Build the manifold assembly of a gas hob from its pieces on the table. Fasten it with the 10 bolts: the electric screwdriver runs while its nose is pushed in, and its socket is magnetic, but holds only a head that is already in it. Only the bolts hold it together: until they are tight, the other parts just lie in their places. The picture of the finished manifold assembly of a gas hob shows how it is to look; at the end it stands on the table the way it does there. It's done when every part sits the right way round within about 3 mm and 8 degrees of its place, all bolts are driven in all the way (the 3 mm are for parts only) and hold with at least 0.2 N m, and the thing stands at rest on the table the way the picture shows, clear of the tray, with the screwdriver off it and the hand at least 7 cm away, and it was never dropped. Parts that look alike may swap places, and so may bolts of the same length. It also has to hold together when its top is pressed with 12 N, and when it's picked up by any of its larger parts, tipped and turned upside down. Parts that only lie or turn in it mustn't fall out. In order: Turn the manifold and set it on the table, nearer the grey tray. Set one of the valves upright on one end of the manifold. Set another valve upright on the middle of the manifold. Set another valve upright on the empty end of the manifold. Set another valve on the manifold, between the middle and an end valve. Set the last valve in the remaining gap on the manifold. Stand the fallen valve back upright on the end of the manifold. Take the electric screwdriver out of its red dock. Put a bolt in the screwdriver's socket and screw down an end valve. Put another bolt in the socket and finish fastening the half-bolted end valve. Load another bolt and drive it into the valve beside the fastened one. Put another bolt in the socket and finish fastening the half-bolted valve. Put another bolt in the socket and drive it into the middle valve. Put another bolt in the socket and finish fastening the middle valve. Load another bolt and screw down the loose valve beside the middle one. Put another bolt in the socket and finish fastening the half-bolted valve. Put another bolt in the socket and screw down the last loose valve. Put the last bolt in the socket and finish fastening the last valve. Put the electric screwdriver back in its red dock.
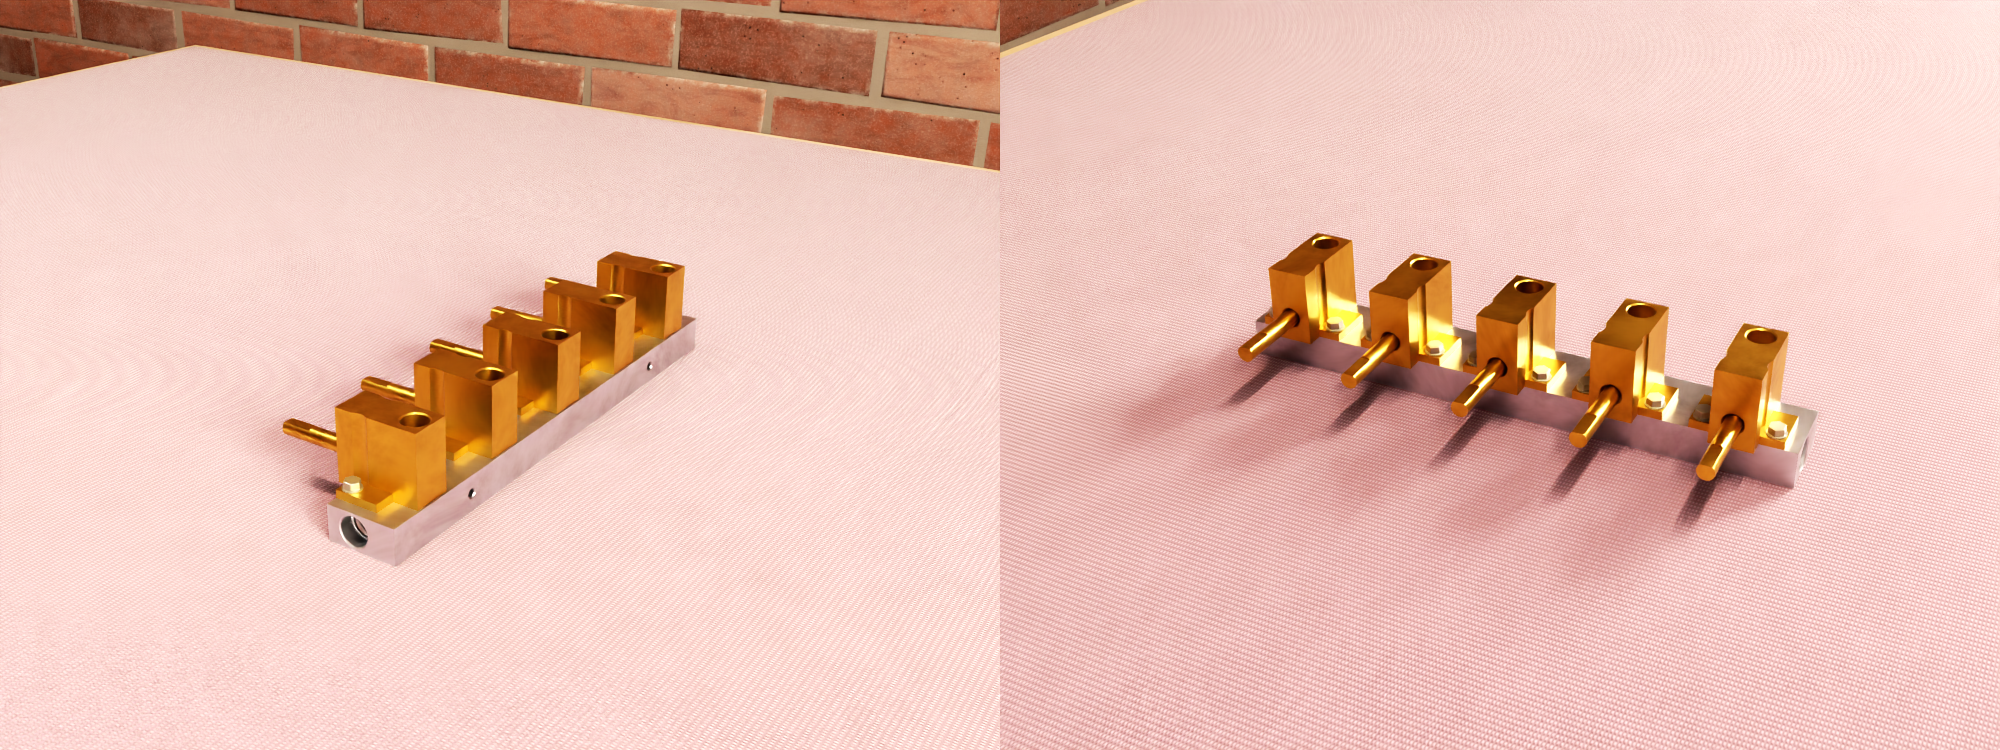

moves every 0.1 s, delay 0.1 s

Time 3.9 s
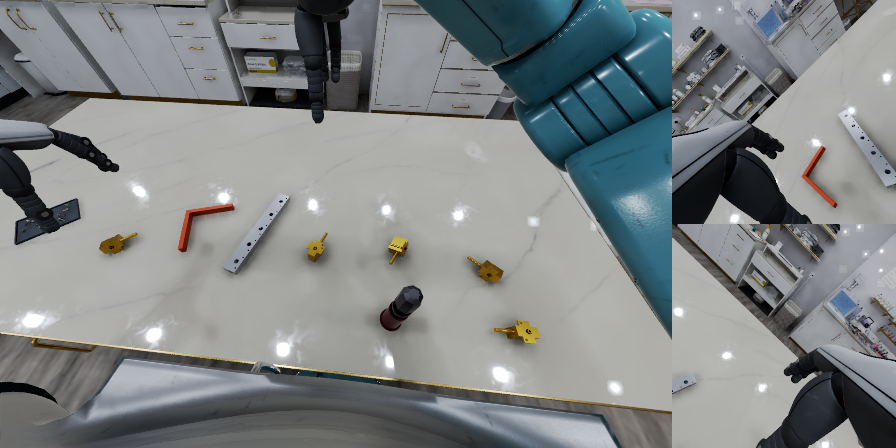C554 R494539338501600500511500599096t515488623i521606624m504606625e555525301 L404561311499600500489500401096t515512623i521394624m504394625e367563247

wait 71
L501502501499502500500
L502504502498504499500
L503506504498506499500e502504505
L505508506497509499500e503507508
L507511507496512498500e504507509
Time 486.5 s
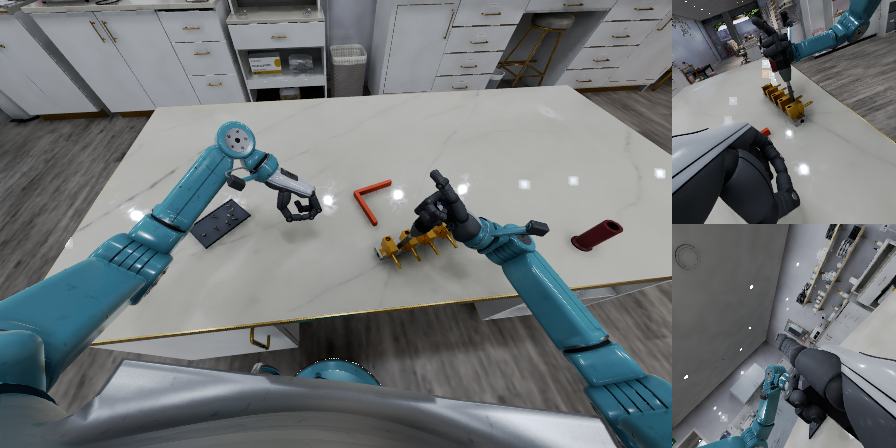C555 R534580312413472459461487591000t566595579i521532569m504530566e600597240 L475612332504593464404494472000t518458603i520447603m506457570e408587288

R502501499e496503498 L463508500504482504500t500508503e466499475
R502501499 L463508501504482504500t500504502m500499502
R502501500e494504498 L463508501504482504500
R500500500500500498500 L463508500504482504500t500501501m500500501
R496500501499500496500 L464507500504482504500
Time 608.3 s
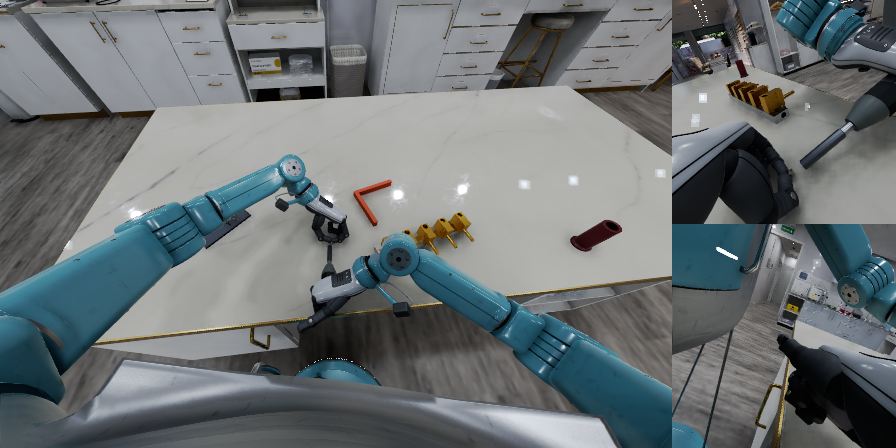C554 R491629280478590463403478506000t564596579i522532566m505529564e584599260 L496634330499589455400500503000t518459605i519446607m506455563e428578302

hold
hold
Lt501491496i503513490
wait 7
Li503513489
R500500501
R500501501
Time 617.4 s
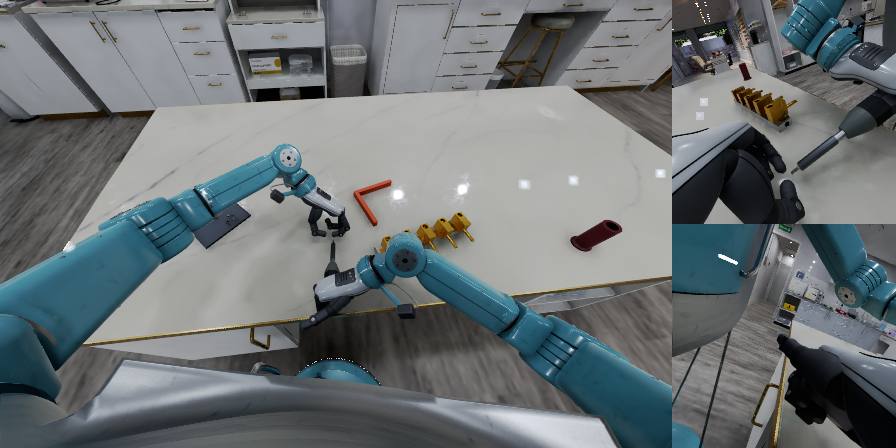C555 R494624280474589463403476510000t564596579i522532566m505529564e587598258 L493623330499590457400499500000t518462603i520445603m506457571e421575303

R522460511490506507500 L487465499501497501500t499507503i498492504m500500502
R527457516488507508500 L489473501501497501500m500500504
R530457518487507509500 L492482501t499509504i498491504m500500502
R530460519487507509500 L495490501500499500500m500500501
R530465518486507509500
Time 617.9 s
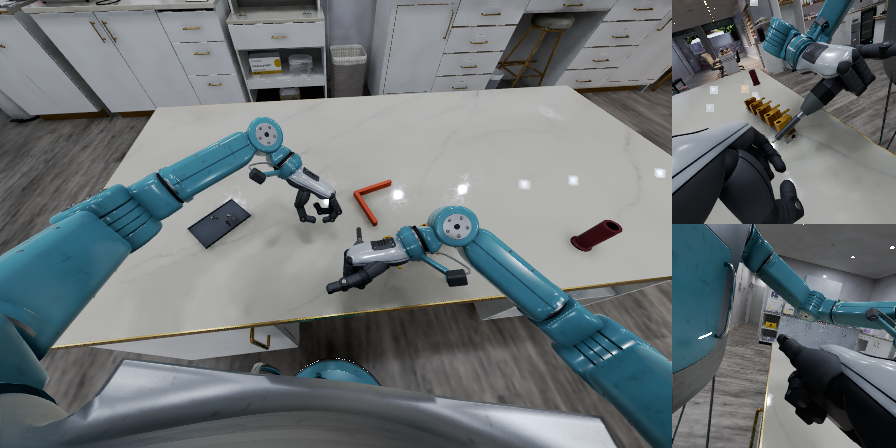C555 R507602288456575450410466528000t564596579i522532566m505529564e598592258 L488610330500591459400498496006t517468606i518437607m506457573e413569303

R530468517486507510500 Lm500500501
R531468517486507510500
R531469517486507510500
R531471518486507510500e513492495
R531475519485508510500
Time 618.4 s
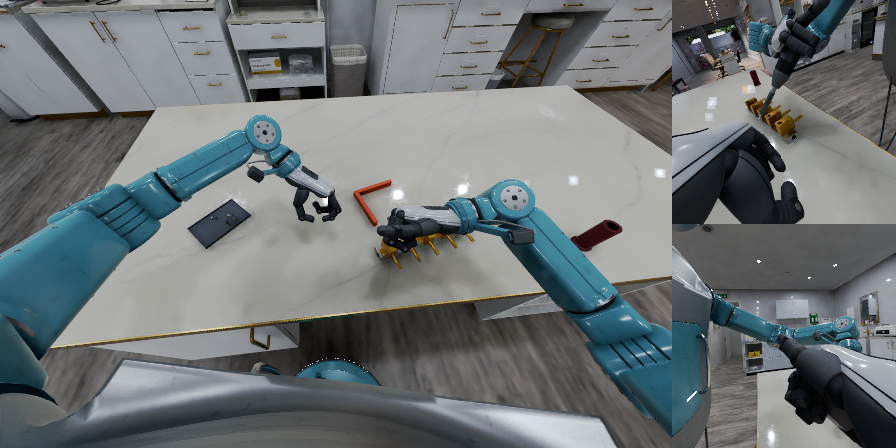C554 R522585296437550440422460549000t564596579i522532566m505529564e605588254 L488610330500591458400498496007t517469607i518437607m506457574e413569303

R531477518485508509500
R531479517486507509500
R530481518486507510500
R530483519486508510500
R531485519486508509500
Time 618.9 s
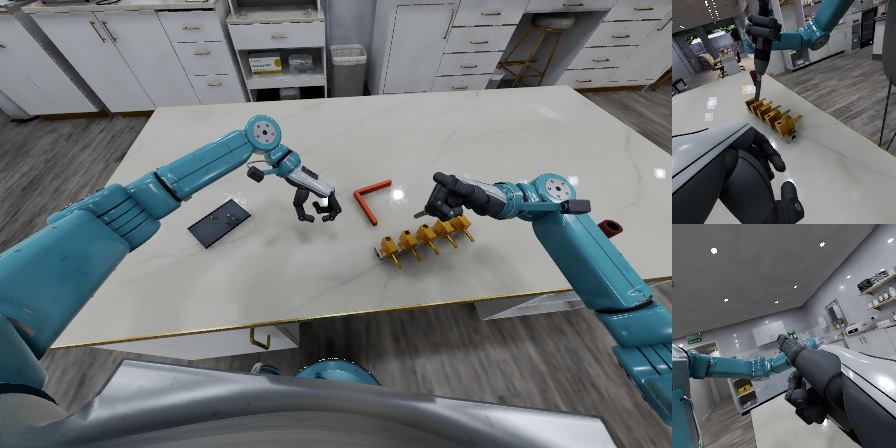C555 R538572306422520441438464570000t564596579i522532566m505529564e608586251 L488610330500591458400498496007t517469607i518437607m506457574e413569303

R531488518486507509500
R530493517486507510500
R530498516486508510500e498506493
R530502516486508509500e491511493
R526507515487507509500e487514495
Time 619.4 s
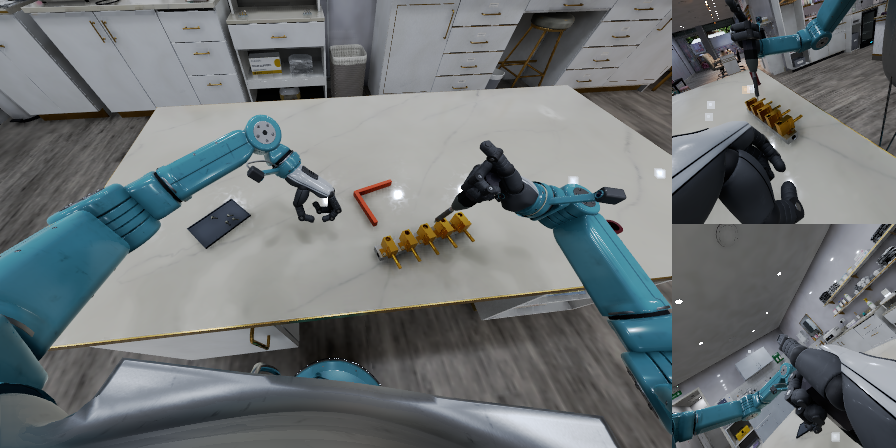C555 R554568315413490452455475586000t564596579i522532566m505529564e608588248 L488610330500591458400498496007t517469607i518437607m506457574e413569303

R521512512489506507500e486513497
R514515509492504505500
R506517506495502503500
R501515503
R498510501
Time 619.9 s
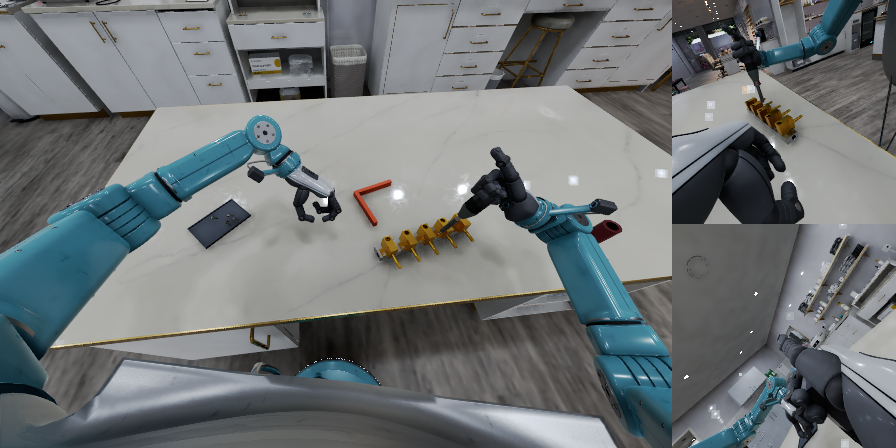C555 R561576320412476460463483591000t564596579i522532566m505529564e603593247 L488610331500591458400498496007t517469607i518437607m506457574e413569303

R498504500
R499501500
hold
hold
hold
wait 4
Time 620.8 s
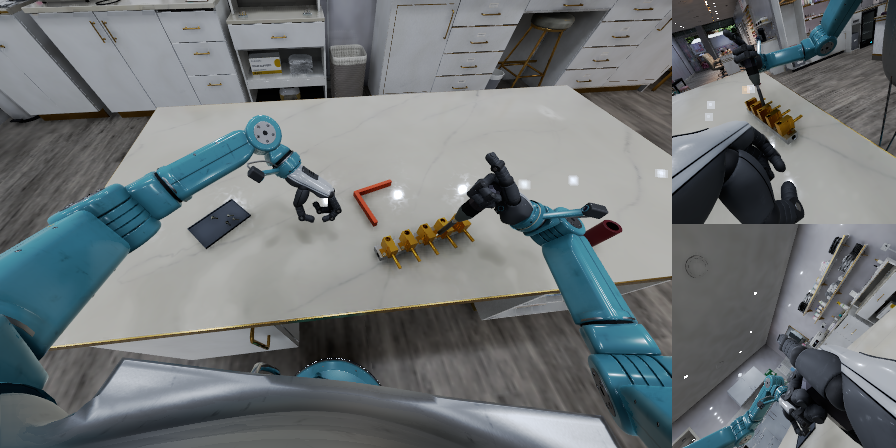C555 R561577320412476459463483591000t564596579i522532566m505529564e602593247 L488610331500591458400498496007t517469607i518437607m506457574e413569303

hold
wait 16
Lt500501500
R499501500500500500500 L498500501499498501500t500505500i500495500
R497502501 L495501502498496504500
R497504502499500501500 L491501503495493507500
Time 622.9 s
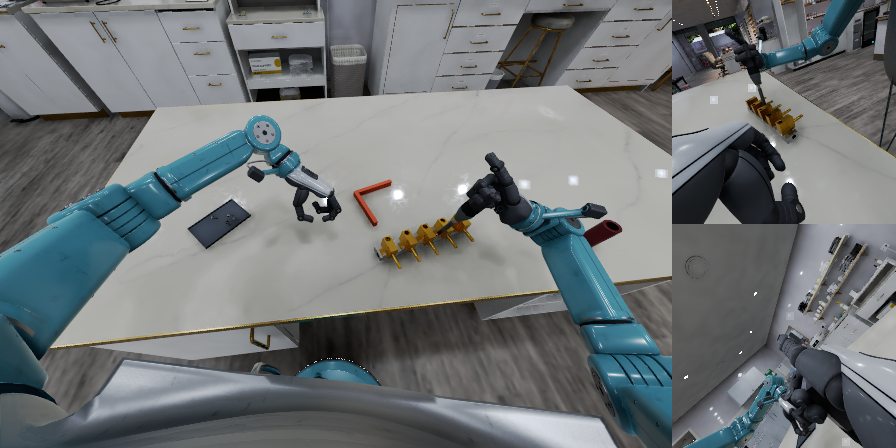C555 R560578321412476460463483591000t564596579i522532566m505529564e602594248 L488610331499590457400495493012t517472607i518433607m506457574e413569303

R497506502 L488502504493490509500
R498506501500500501500 L486503505492488511500
R499503500 L486504505492488512500
R501501499 L486504505492488512500
R502501499 L487504504492488512500
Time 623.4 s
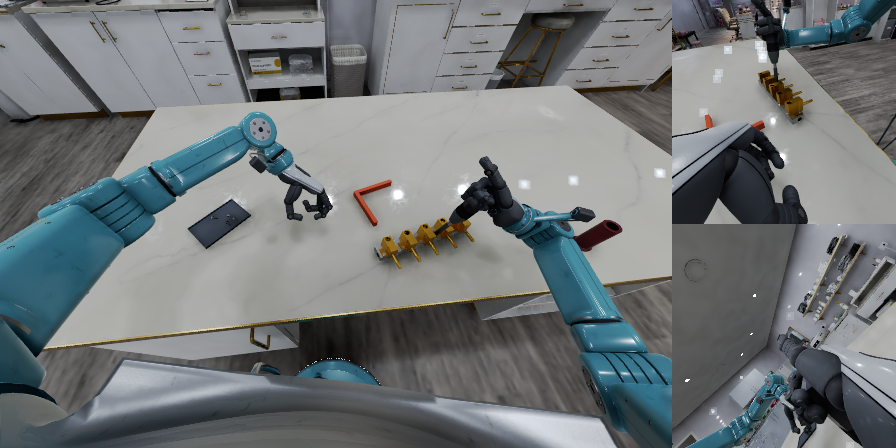C555 R560580321412473460463483591000t564596579i522532566m505529564e600595248 L480612333492582444407474475014t517474607i518432607m506457574e412566304

R503500500 L487504504493487512500
R503500500 L487504504494486511500
R500500500500500498500 L486504504494486511500
R495500500500500495500 L485503504494487511500
R490500501499500492500 L485503504494487512500
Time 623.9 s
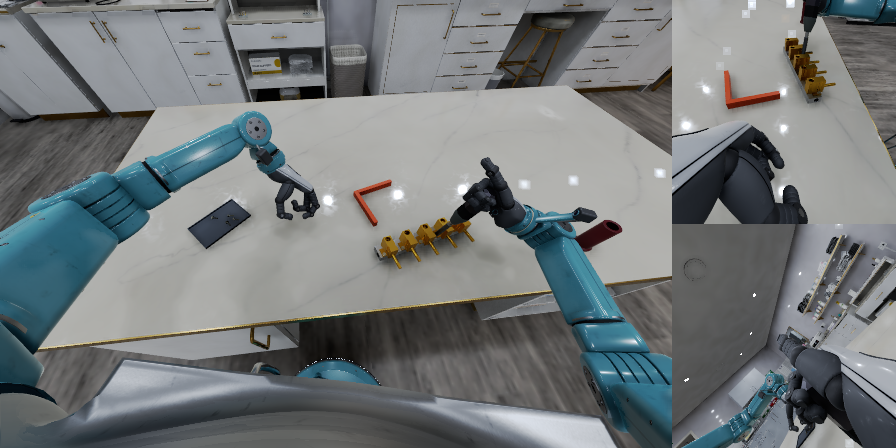C555 R560580321412475460463484591000t564596579i522532566m505529564e601594248 L473613335491573432423452458014t517474607i518432607m506457574e411564305

R485501502499500490500 L485504504494486512500
R482501503498500488500 L486504505495486511500
R481502504498501488500 L486503505496486511500e496493502
R484502504499501490500 L487503504496486511500
R488501502500500492500 L487503503496486511500
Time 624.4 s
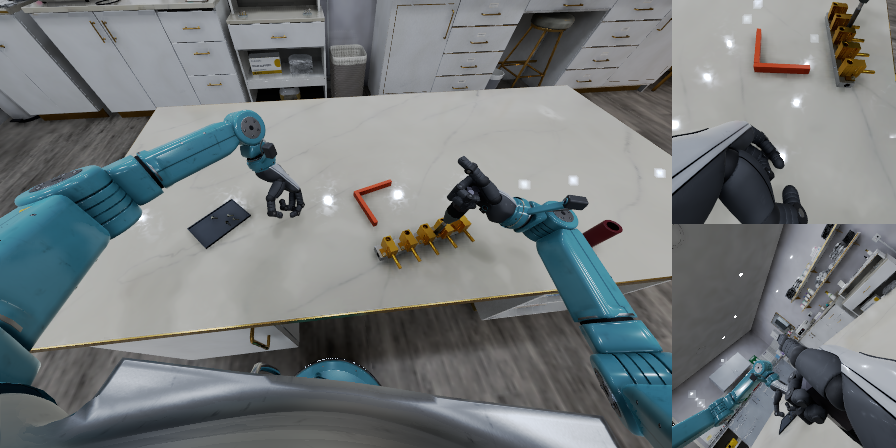C555 R551582323409490460461494592000t564596579i522532566m505529564e603592248 L466615337496565424447434447014t517474607i518432607m506457574e409561305

R493500501500500495500 L486504503497485511500
L485503503497485511500
R499499500 L485503503497486511500
L485503503497486511500
L485503503498485511500
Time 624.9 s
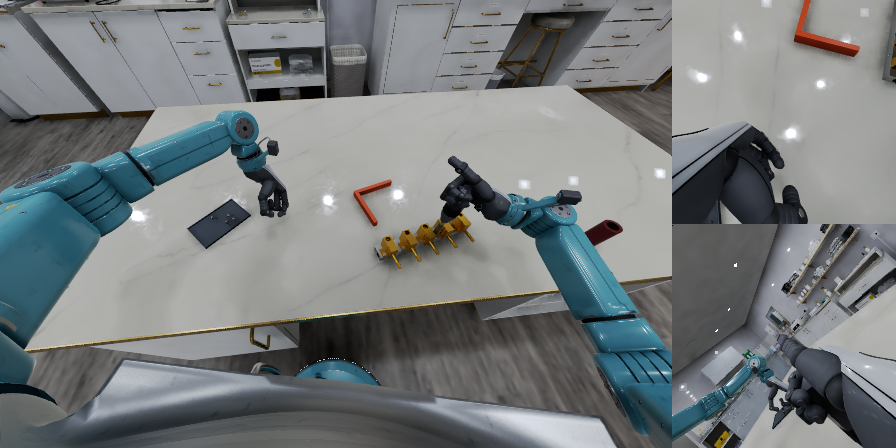C555 R549582323408493460461496592000t564596579i522532566m505529564e604592248 L459616338504560420477423440014t517474607i518432607m506457574e407560305

L486503503499485511500
L486503503499485511500
L485503502499485511500
L485504502499485511500
L486504502499485511500
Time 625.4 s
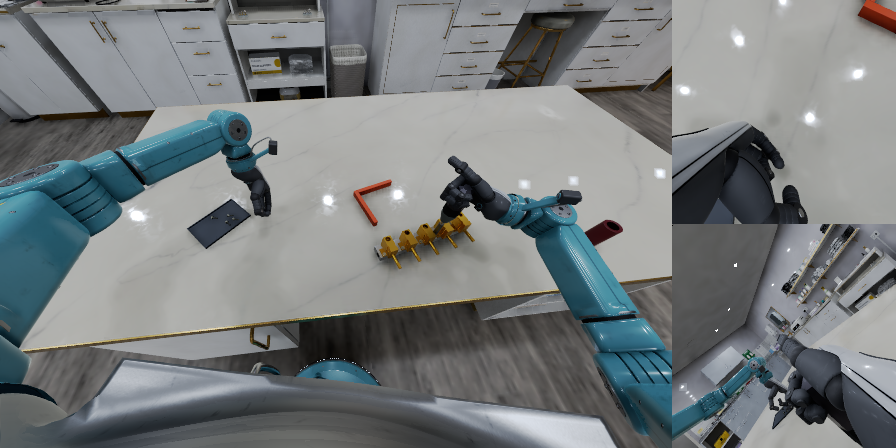C555 R549582323408493461461496592000t564596579i522532566m505529564e604592248 L451618340514561422510421440014t517474607i518432607m506457574e404558304

L487504502500485511500
L486503502501484511500
L486502502501484510500e495494499
L487502503501485510500
L487501503501485511500
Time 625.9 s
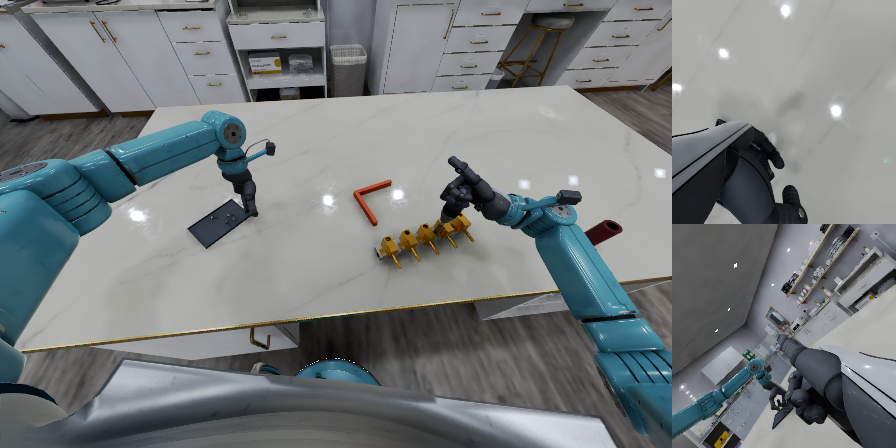C554 R549582323408493461461496592000t564596579i522532566m505529564e603592248 L444620342524565428541426447014t517474607i518432607m506457574e402557303

L487502502501485511500
L487502502502485510500
L487502501503485510500
L486502501503485511500
L487502501503485511500
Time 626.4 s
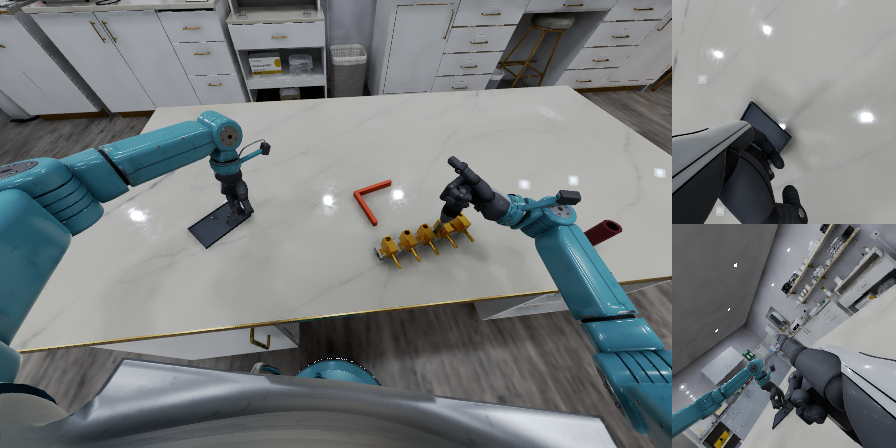C554 R549582323408493460461496592000t564596579i522532566m505529564e603592248 L437622343530573439568439460014t517474607i518432607m506457574e400556302

L487502502504485510500
L488501502504485510500
L487501501504485510500
L487502501504485510500
L487503501505485511500
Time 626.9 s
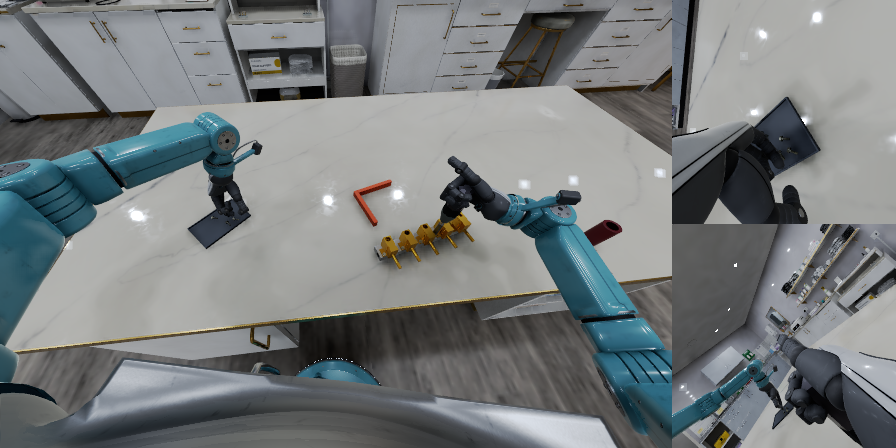C555 R549582323408493460461496592000t564596579i522532566m505529564e603592248 L431623345531583453587455478014t517474607i518432607m506457574e399556301

L487502501505485511500
L487502501506485510500
L487503501506486510500e498498500
L488503501506486510500
L489502502506486510500
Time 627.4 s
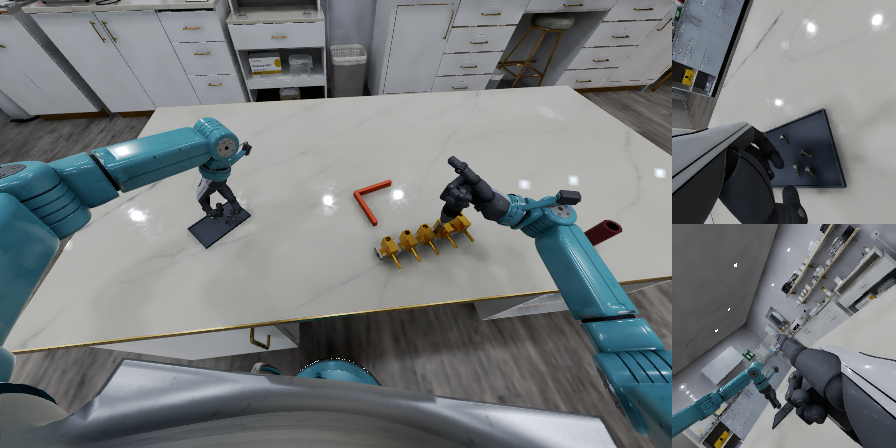C555 R549582323408493460461496592000t564596579i522532566m505529564e604592248 L424624346525592470597474499014t517474607i518432607m506457574e397556301

L488502502506485510500
L488503502507486510500
L488504502508486510500
L487504502508486510500
L487503502508486510500
